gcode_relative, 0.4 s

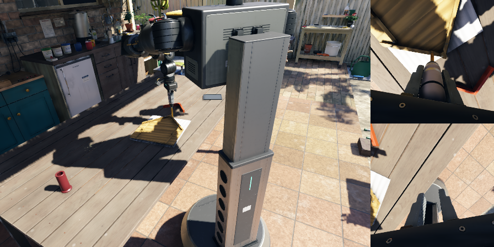R 450 -171 237, 0 0 -100, 0 -100 0, 25. L 504 131 161, 0 -1 -100, 100 1 0, 32. Base. Camera -753 518 767, 80 -30 -51, -38 -93 -4

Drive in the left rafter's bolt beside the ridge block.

T2 G91 G1 X0.3 Y-0.1 Z-1.2 A0.0 B0.0 C0.0 S0.2
